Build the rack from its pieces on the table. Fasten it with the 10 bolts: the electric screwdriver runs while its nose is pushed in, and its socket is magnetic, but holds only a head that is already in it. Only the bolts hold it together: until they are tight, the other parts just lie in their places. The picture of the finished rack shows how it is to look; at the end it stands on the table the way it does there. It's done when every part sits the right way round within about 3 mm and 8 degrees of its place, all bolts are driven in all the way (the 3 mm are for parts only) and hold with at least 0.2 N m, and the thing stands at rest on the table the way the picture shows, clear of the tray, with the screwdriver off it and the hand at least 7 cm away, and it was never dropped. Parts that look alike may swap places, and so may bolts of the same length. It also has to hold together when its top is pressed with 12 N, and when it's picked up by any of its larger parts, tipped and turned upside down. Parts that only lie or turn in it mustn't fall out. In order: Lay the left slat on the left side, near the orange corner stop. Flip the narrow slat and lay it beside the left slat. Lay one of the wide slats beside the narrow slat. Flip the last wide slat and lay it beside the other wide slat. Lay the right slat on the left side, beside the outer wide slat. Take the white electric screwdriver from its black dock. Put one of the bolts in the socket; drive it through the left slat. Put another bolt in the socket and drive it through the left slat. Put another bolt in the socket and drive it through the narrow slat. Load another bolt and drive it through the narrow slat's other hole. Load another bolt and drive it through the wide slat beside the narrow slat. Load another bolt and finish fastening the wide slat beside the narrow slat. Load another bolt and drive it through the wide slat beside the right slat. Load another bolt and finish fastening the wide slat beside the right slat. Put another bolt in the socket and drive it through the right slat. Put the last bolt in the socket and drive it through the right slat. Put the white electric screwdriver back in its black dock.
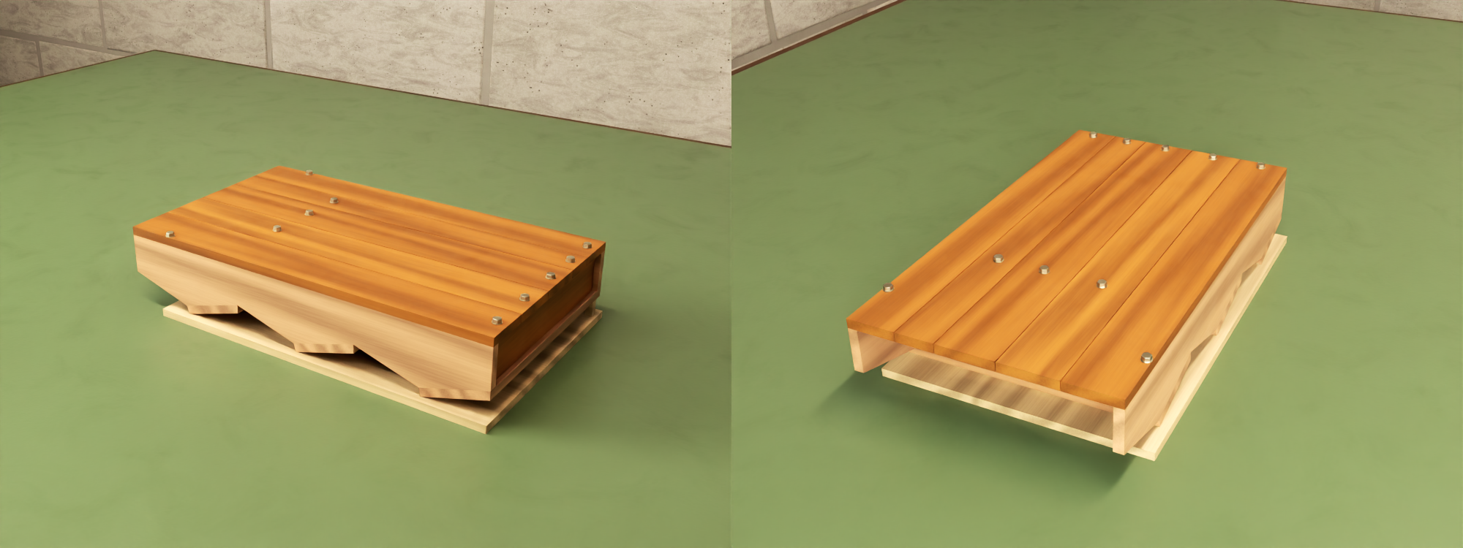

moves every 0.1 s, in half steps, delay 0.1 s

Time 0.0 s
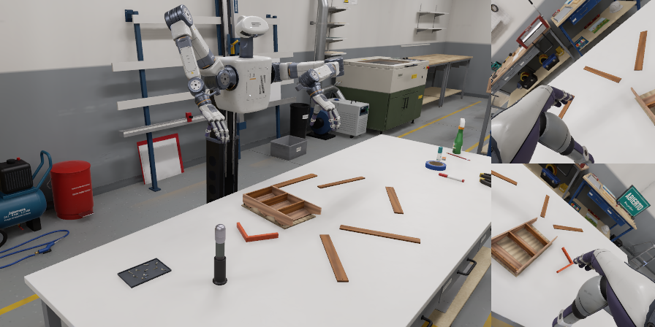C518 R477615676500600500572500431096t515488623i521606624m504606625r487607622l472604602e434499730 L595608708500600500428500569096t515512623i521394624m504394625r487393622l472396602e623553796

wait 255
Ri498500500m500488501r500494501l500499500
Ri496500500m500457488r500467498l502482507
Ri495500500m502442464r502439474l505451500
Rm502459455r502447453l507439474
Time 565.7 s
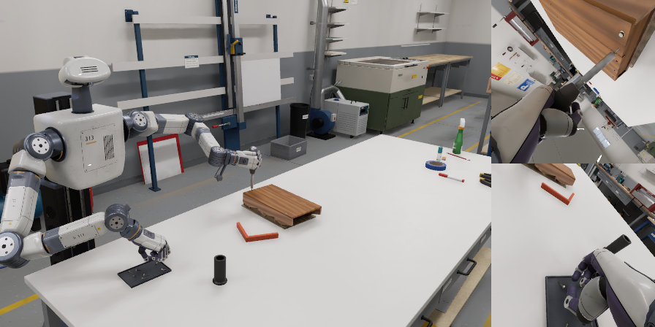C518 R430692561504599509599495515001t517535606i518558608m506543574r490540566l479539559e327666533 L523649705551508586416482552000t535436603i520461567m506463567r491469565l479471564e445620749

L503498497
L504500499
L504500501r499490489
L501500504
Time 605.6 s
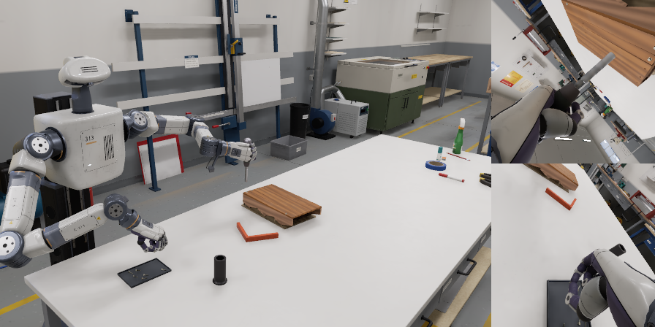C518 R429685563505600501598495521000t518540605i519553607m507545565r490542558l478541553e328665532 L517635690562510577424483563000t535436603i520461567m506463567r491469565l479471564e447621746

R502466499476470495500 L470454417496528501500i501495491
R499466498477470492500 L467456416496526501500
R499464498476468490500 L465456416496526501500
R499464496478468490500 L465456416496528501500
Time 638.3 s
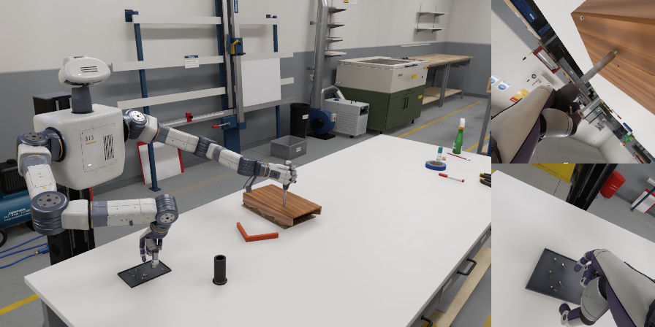C518 R426686548499597475449521583043t515507618i515586619m506544574r490540566l478539559e365629522 L560651662573510568435480573000t535436603i520461566m506463567r491469564l478471563e462639714

L498508501l499489485
L500512500501500498500
L500516500
hold
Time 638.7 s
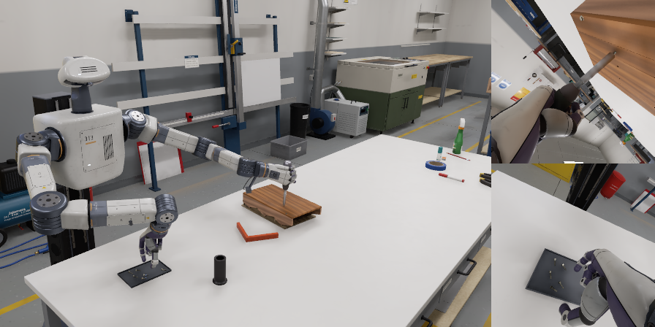C518 R425686548499597475449521583043t515507618i515586619m506544574r490540566l478539559e365629522 L559651662573509568434481573000t535436603i520461566m506463567r491469564l478470563e462639714

L502512499
hold
L502510499l500489484
hold
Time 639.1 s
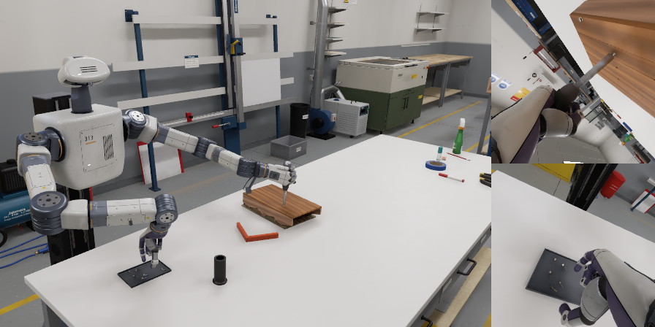C518 R425686548499597475449521583043t515507618i515586619m506544574r490540566l478539559e365629522 L559652663573510568434481573000t535436603i520461566m506463567r491469564l478471563e461639714

hold
Li501494492r499489491
L500510500
hold
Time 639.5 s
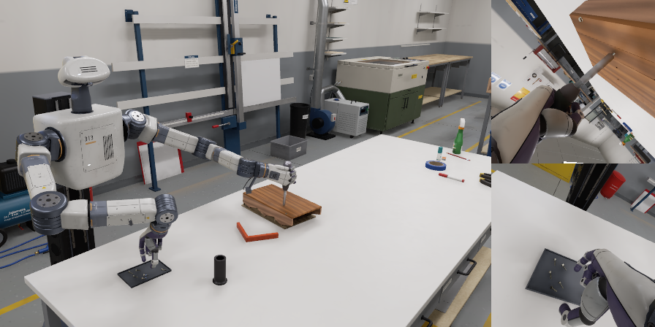C518 R425686548499597475449521583043t515507618i515586619m506544574r490540566l478539559e365629522 L559652663573510568434481573000t535436603i520461566m506463567r491469565l479470563e461639714

hold
L502510499
L502512499
hold
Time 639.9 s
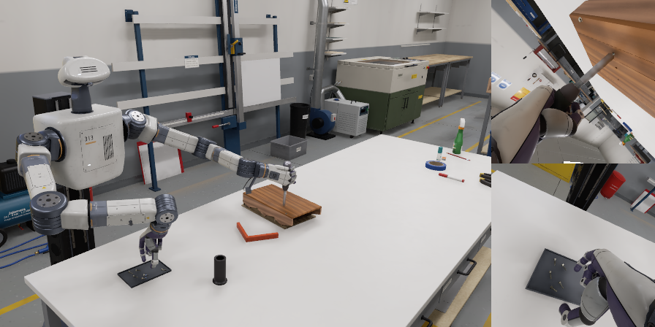C518 R425686548499597475449521583043t515507618i515586619m506544574r490540566l478539559e365629522 L559652663573510568434481573000t535436603i520461566m506463567r491469565l479470563e461639714

L502510499r498490490
hold
hold
hold
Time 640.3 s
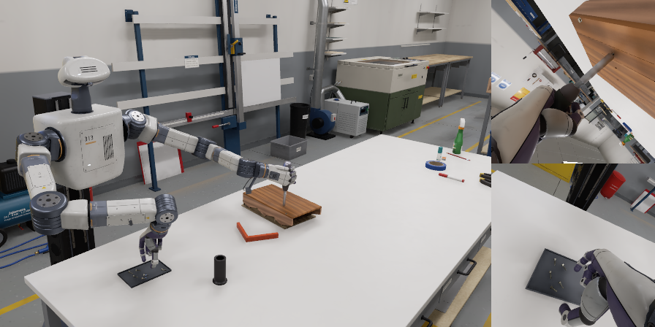C518 R425686548499597475449521583043t515507618i515586619m506544574r490540566l478539559e365629522 L559652663573510568434481573000t535436603i520461566m506463567r491469565l479470563e461640714

hold
hold
L500510500i500494492
hold
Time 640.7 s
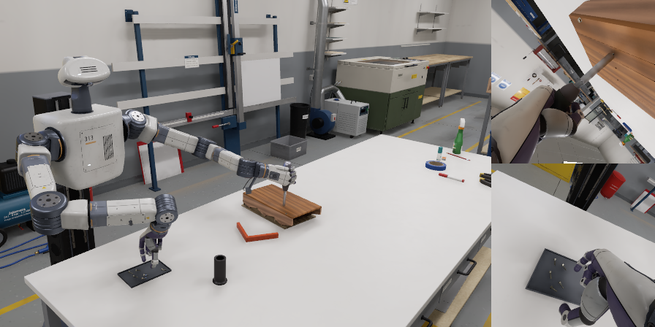C518 R425686548499597475449521583043t515507618i515586619m506544574r490540566l478539559e365629522 L559652663573510568434481573000t535436603i520461566m506463567r491469565l479470563e461640714

Lr499490490
L502510499
L502510499504500499500
Lm499492493
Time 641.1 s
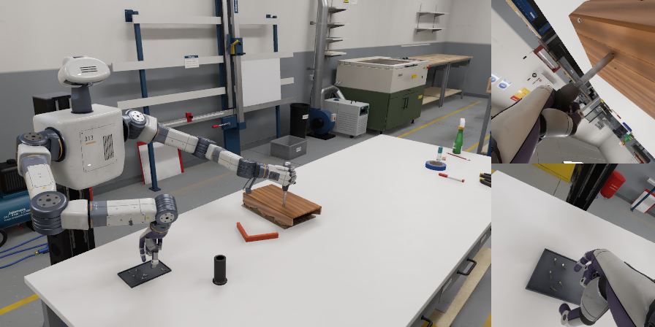C518 R425686548499597475449521583043t515507618i515586619m506544574r490540566l478539559e365629522 L559653663573510568434481573000t535436603i520461566m506463567r491469565l479470563e461640714

hold
hold
L502510499
hold
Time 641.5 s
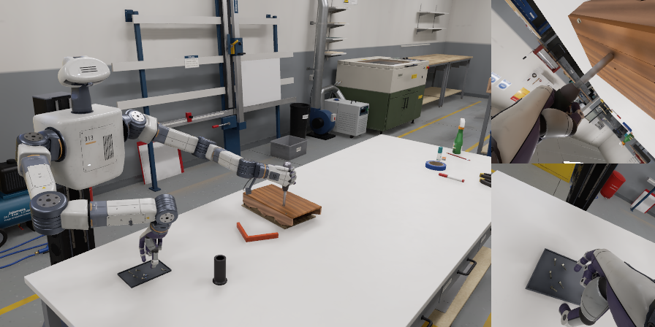C518 R425686548499597475449521583043t515507618i515586619m506544574r490540566l478539559e365629522 L559653663573510568434481573000t535436603i520461566m505463567r491469565l479470563e461640714

hold
Ll499489485
L502510499
hold
